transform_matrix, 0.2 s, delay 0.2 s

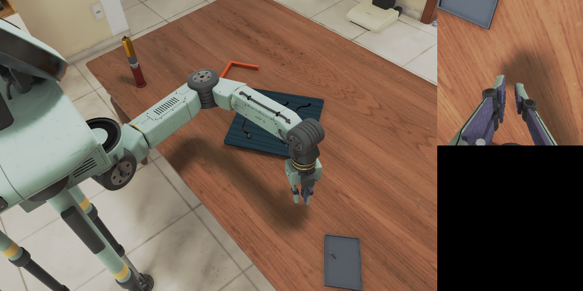R 633 -305 73, -4 -6 -100, -91 42 1, 14. Base. Camera 178 -700 1014, 31 57 -76, 80 -58 -11
matrix: -0.421 -0.906 -0.038 0.633 -0.905 0.422 -0.059 -0.305 0.070 0.010 -0.998 0.073; gripper: 0.014
base: 0.000 0.000 0.000

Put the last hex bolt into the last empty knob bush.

matrix: -0.276 -0.961 -0.015 0.613 -0.961 0.277 -0.030 -0.397 0.033 0.006 -0.999 0.073
